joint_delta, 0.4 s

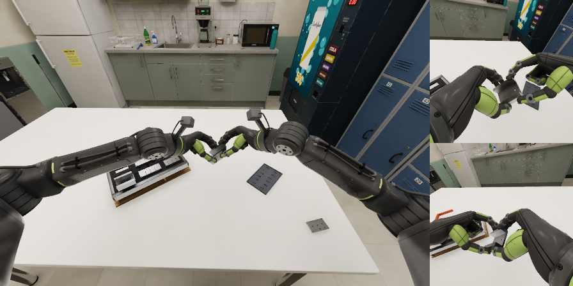R joints 62 39 -57 112 54 -58 82, 518 -18 225, 0 71 -70, 100 0 1, 44, tips 15 17 124, 23 73 125, 6 79 125, -10 43 56, -22 41 51. L joints 74 43 -77 112 53 -47 93, 518 14 201, 0 -71 -71, -100 -1 1, 46, tips 15 -17 124, 23 -79 125, 6 -79 125, -10 -41 57, -21 -41 52. Torso joints 366. Base. Head 1 39. Camera 109 2 585, 77 2 -64, 2 -100 0

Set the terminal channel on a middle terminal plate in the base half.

R500500500500501500500523t500485500i500516500m500515500r500500503l501498503 L500500500500500500500485t503464489i498519497m500517495r499499498l500500500 B500500500
